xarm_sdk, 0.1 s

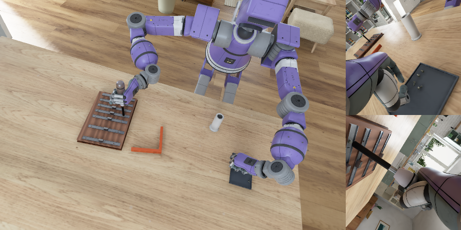R 544 -487 164, 35 -93 -7, 93 35 -6, 0, tips 36 64 102, 20 37 69, 6 36 68, -9 33 63. L 612 126 26, -3 -5 -100, 46 89 -6, 1, tips 18 -35 107, 18 -59 108, 6 -44 74, -10 -41 65. Base. Camera 1077 -156 902, -59 -5 -81, -26 96 13
right.set_servo_cartesian([544.2, -486.6, 163.8, -139.0, 84.8, 151.6])
right.set_gripper_position(0)
right.move_thumb(35.5, 63.9, 102.3)
right.move_index(19.9, 37.0, 68.8)
right.move_middle(5.6, 35.9, 68.2)
right.move_ring(-9.2, 32.6, 62.6)
left.set_servo_cartesian([611.7, 125.6, 25.6, -176.5, -0.2, 152.6])
left.set_gripper_position(10)
left.move_thumb(17.5, -35.3, 106.6)
left.move_index(18.5, -58.9, 108.1)
left.move_middle(6.3, -44.0, 73.7)
left.move_ring(-10.3, -40.7, 65.5)
base.move(0.0, 0.0, 0.0)

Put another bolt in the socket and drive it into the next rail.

right.set_servo_cartesian([544.0, -486.5, 164.6, -141.6, 84.6, 148.9])
right.move_thumb(34.8, 65.5, 101.3)
right.move_index(20.9, 46.0, 55.9)
right.move_middle(4.6, 43.9, 59.2)
right.move_ring(-9.4, 42.6, 55.7)
left.set_servo_cartesian([611.3, 125.8, 25.7, -176.5, -0.2, 152.6])
left.set_gripper_position(6)
left.move_thumb(17.6, -35.4, 106.6)
left.move_index(18.5, -58.8, 108.1)
left.move_middle(6.2, -44.3, 73.2)
left.move_ring(-10.3, -40.7, 65.6)
base.move(0.0, -0.1, 0.0)
